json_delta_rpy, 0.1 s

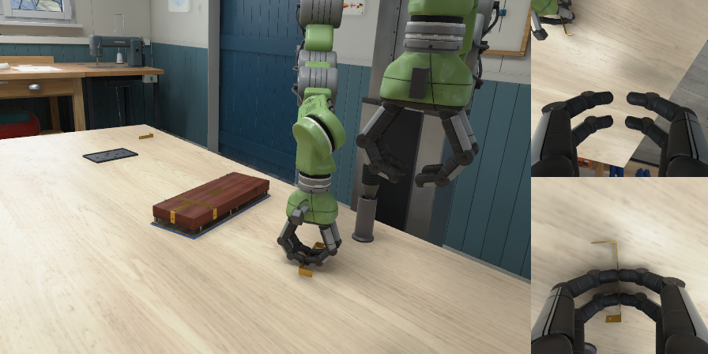R 447 167 2, 0 0 -100, 44 -90 0, 0, tips 18 -7 130, 18 5 130, -18 6 130, -18 -6 130. L 555 419 260, 0 0 -100, -34 94 0, 16, tips 19 16 130, 18 -16 131, -18 -16 131, -18 16 130. Base. Camera 1007 680 423, -62 -72 -32, -77 64 5

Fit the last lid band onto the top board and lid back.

{"right": {"position": {"x": 0.1, "y": 0.0, "z": 3.7}}}
